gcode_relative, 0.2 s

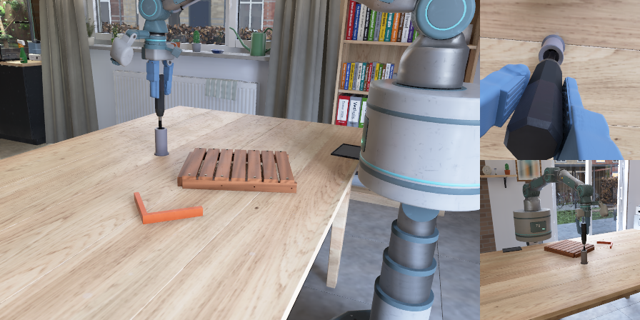R 791 89 199, 3 0 -100, 21 98 1, 29. Base. Camera 65 1122 405, 37 -87 -32, -92 -40 3

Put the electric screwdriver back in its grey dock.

G91 G1 X0.0 Y-1.0 Z-17.8 A0.0 B0.0 C0.0 S0.0
